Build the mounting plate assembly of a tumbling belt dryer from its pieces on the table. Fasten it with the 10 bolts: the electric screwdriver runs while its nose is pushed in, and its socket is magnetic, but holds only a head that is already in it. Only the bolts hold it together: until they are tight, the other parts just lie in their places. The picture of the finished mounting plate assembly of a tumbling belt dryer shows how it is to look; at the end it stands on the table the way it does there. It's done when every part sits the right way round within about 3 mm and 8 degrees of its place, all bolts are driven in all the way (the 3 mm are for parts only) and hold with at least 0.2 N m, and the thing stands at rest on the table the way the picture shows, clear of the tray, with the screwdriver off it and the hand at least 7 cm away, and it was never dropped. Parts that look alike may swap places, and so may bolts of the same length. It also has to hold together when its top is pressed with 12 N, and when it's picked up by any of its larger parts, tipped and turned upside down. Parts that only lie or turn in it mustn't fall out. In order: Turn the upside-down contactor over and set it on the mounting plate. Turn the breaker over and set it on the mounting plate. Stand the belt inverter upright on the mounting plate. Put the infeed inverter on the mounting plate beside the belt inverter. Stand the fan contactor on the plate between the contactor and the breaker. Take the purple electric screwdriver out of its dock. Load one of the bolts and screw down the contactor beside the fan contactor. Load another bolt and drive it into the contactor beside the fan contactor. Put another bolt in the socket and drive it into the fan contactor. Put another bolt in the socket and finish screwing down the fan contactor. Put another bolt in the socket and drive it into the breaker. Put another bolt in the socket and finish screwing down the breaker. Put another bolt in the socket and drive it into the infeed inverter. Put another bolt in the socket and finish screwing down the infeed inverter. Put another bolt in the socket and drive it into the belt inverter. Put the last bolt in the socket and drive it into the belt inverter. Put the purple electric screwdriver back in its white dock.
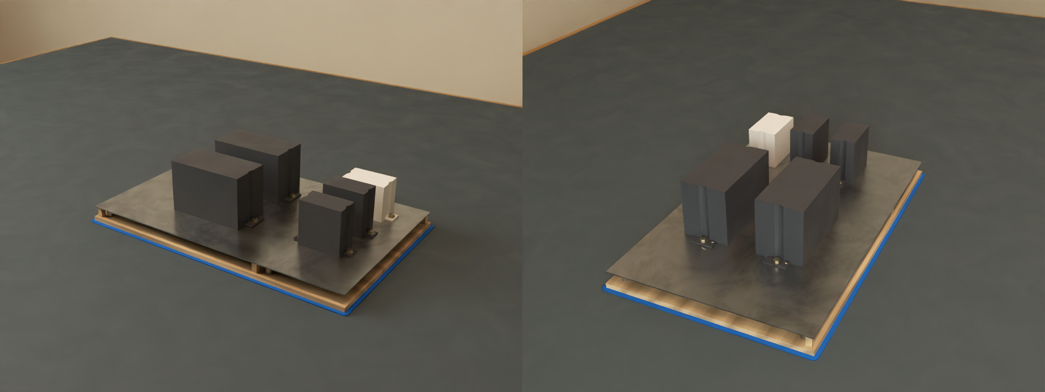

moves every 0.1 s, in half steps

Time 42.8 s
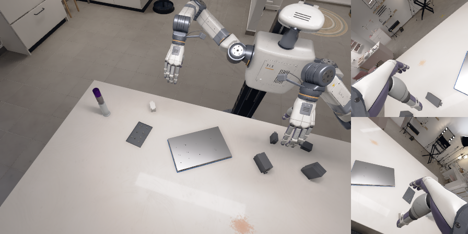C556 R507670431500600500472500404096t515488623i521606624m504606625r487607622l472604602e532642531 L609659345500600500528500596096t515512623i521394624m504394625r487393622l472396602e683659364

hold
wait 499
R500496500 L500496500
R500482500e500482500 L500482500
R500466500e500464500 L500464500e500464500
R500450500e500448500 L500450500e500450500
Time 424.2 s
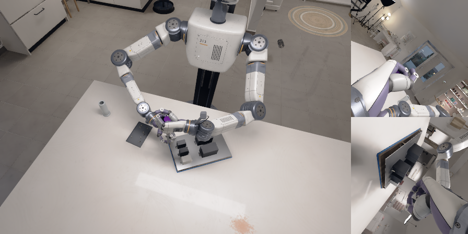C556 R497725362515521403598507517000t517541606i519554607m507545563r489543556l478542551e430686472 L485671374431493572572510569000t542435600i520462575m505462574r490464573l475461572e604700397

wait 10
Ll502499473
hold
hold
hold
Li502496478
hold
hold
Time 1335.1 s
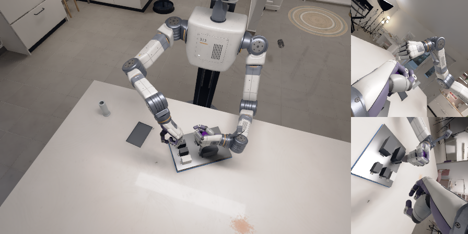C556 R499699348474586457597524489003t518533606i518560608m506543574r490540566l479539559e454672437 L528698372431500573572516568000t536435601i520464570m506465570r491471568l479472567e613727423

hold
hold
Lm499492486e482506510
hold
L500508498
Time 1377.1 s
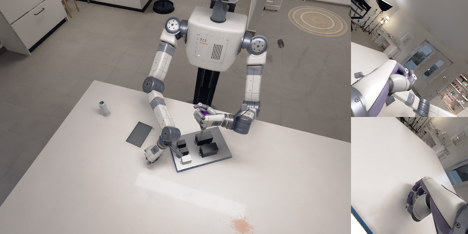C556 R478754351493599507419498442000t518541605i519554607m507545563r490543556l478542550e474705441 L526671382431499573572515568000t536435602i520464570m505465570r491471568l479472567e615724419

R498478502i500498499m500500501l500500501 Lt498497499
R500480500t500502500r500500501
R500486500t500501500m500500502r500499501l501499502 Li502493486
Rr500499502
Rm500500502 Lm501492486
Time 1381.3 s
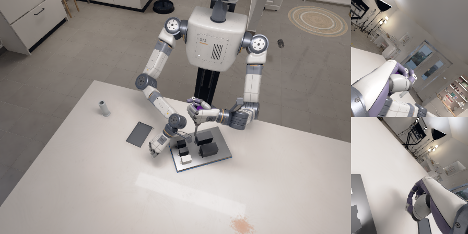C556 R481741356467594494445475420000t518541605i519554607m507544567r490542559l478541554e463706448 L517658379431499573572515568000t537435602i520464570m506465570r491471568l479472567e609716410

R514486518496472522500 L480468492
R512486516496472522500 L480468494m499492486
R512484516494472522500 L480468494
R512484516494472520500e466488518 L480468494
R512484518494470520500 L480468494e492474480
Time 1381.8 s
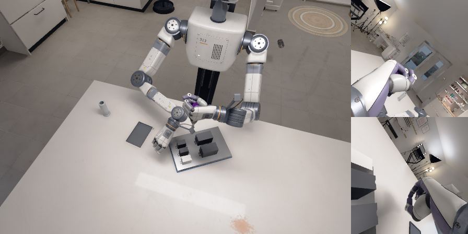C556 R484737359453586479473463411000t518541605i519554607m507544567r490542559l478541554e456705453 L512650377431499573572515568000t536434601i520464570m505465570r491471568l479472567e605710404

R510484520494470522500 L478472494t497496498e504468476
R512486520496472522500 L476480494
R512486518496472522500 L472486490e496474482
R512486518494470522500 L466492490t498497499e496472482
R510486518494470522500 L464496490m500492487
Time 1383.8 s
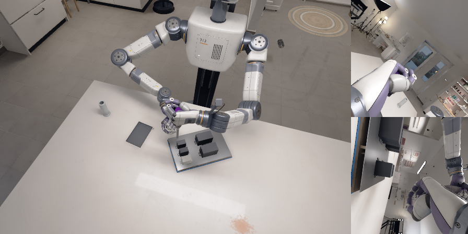C556 R494720374463534414584473453000t518541606i519554607m507544567r490542559l478541554e428685475 L496652372431499573572515568000t536434601i520464570m506465570r491471568l479472567e601701399

R506486514496472522500 L500512500
R508486514494472520500 L502510500
R508484516494470520500 L502512500
R508484516494472520500 L502512502
R508486514496474520500 L500514502
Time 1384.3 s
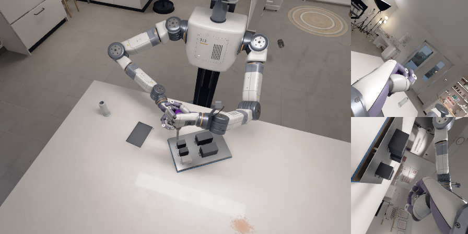C556 R497716377480524405596488477000t518541606i519554607m507544567r490542559l478541554e424680481 L496656372431499573572515568000t536435601i520464570m506465570r491471568l479472567e601703400

R506488512496476518500e492478512 L500512502i501493486m499492486
R504490510496480514500 L500512500t498497499
R502494506498486510500 L502512502
R502496506498490508500 L502514502
L502514500
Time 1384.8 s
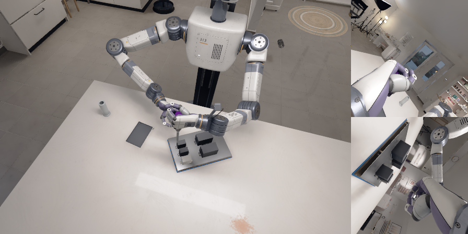C556 R498714380492520402600499492000t518541606i519554607m507544567r490542559l478541554e423676483 L496659372431499573572515568000t536435602i520464570m505465570r491471568l479472567e601705401

R500498502 L500512500
L500512500
L500510500
L500508500
L500504500m500492487
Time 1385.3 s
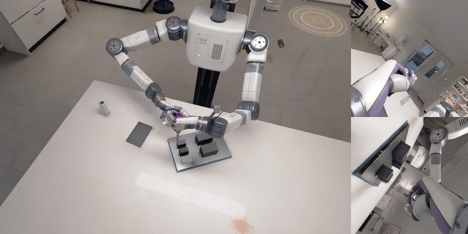C556 R498714380493519402600500493000t518541606i519554607m507544567r490542559l478541554e423676484 L496662372431499573572515568000t536435602i520464570m505465570r491471568l479472567e601706402

L500502500t498496498
hold
hold
hold
hold
hold
hold
hold
Lt498496497
Lr498487482
Lm501492486
hold
hold
hold
hold
hold
Lm500492487r499487482
Lt498497499
hold
hold
hold
hold
Lm499492486
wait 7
Li501493487
Lm500492487
hold
hold
hold
Lt497496498
hold
hold
hold
hold
hold
hold
Lm501492486
Ll498487481
hold
hold
Li502493486
Lt498496497
Lm500492486l498488480
hold
hold
hold
hold
R502498500
R506500496 Lm499492487
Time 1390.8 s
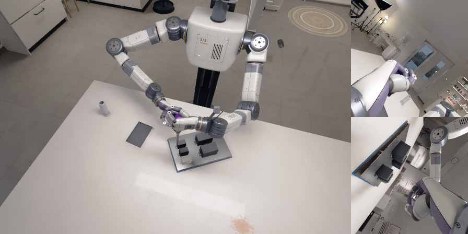C556 R498713380493519402600500493000t518541606i519554607m507544567r490542559l478541554e423676484 L496663372431499573572515568000t536434601i520464570m506465570r491471568l479472567e601706402

R512500490502504500500 Lt498497499
R522502482502508500500 Ll499487480
R532500474502510502500
R540504469504512502500
R544504465504514502500
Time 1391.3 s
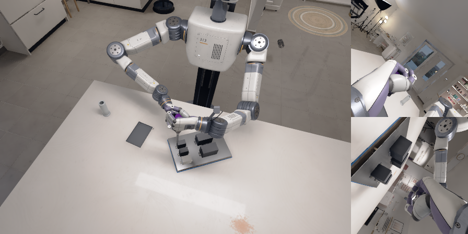C556 R505714374485521403599501485000t518541606i519554607m507544567r490542559l478541554e426674472 L496663372431499573572515568000t536435602i520464570m505465570r491471568l479472567e601706402

R546506465506514502500e537486420
R548504465506514502500
R546504465504514500500 Lm500492486
R544504467504514500500 Ll498488479
R540504469504512500500e545496443
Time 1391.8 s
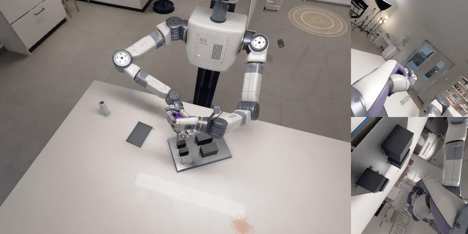C556 R516716365473525407596503473000t518541606i519554607m507544567r490542559l478541554e437673454 L496663372431499573572515568000t536435602i520464570m505465570r491471568l479472567e601706402

R534502472504510502500 Lt499496498i501493487
R524502480502508502500
R514502488
R506500496
hold
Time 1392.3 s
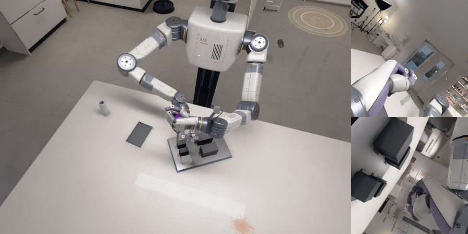C556 R521716361469526409595504469000t518541606i519554607m507544567r490542559l478541554e443672446 L496663372431499573572515568000t537435602i520464570m505465570r491471568l479472567e601706402

hold
hold
hold
Ll499487479
hold
Lt498496497
Lm501492487
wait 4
Lr498487482
Lt498497499m500492487
hold
Ll498488479
Lt497496498
hold
Lm499492486
R498500500
R492502498
R484506496500502500500
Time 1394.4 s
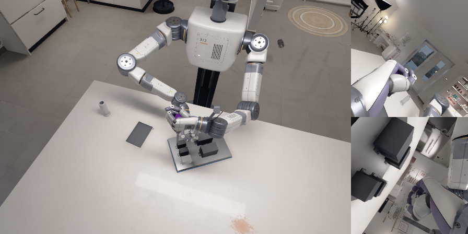C556 R520716361469526409595504469000t518541606i519554607m507544567r490542559l478541554e443672447 L496663372431499573572515568000t536435602i520463570m505465570r491471568l479472567e601706402

R478508496
R474508496
R470506496502500498500 Li501493486
R472504494
R472504494 Lm500492487
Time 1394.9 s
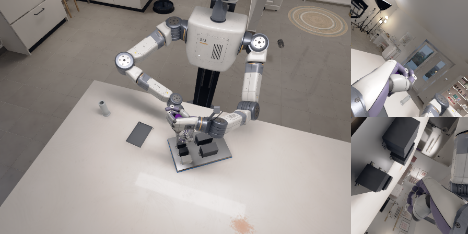C556 R513718359469527409595503468000t518541606i519554607m507544567r490542559l478541554e440673450 L496663372431499573572515568000t536435602i520464570m505465570r491471568l479472567e601706402

R474502494 Lr499487482
R474500496500502500500
R480496498
R490494498
R496492498
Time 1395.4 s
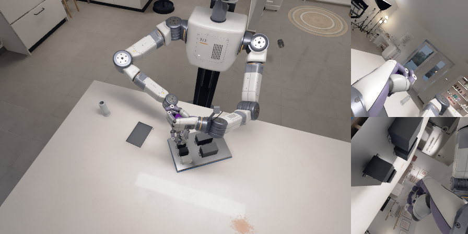C556 R508718358468527409595503468000t518541606i519554607m507544567r490542559l478541554e437672453 L496663372431499573572515568000t536435602i520464570m505465570r491471568l479472567e601706402

Re500488496 Li502493486m501492486
R500496500
R502496502 Ll499487479
hold
R500498502
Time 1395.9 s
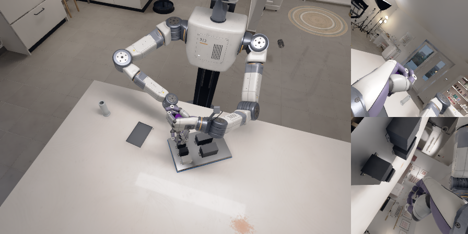C556 R508717358468527409595503468000t518541606i519554607m507544567r490542559l478541554e437670452 L496663372431499573572515568000t536435602i520464570m506465570r491471568l479472567e601706402

R498498500
Lm500492487
hold
Lt498496498
hold
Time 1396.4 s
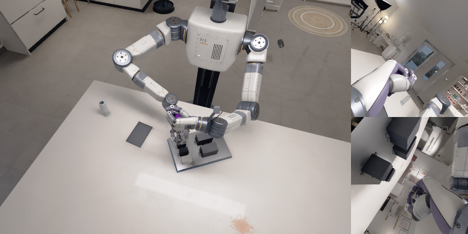C556 R508717358468527409595503468000t518541606i519554607m507544567r490542559l478541554e437670452 L496663372431499573572515568000t536435602i520464570m506465570r491471568l479472567e601706402

hold
Rt501501499 Lm499492487
hold
hold
Lr499487483
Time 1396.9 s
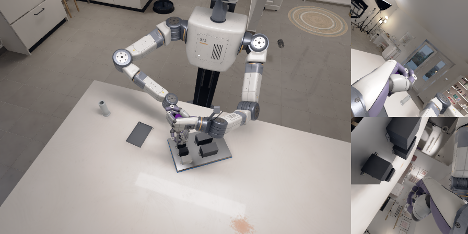C556 R508717358468527409595503467000t519541605i519554607m507544567r490542559l478541554e437670452 L496663372431499573572515568000t536435602i520464570m505465570r491471568l479472567e601706402

Rt500503499i501497499
R500498500t500505498i501495498m500500498r500500499l501500499
Ri501495497m500500497r500500498l500500498
Rt500506497r499501497l500501498
R502498500i501495497m500501498l500501498 Ll498488480
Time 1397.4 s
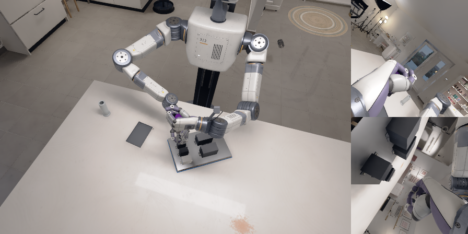C556 R508717358468527409595503468000t518541606i519553607m507544564r490542557l478541552e437670452 L496663372431499573572515568000t536435602i520463570m505465570r491471568l479472567e601706402

Lm500492486
hold
R500500502m500500499
Lt499496497
Li501493487
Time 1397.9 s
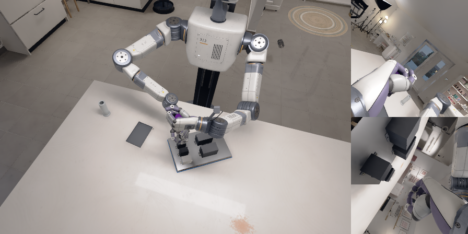C556 R508717358468527409595503468000t518541606i519553607m507545563r489543556l478542551e437670452 L496663372431499573572515568000t536435602i520464570m505465570r491471568l479472567e601706402

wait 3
Lr498487482
hold
hold
R500498500r500500499
Lt498497499l499487479
Lm501492487
hold
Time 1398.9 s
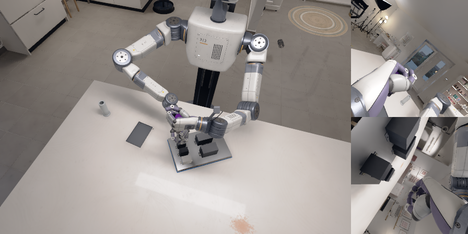C556 R508716358468527409595503468000t518541606i519553607m507545563r490543556l478542551e437670452 L496663372431499573572515568000t537435602i520464570m506465570r491471568l479472567e601706402

hold
R500502500 Lr499487482
R500504500
Lm500492487
hold
Lt497497498
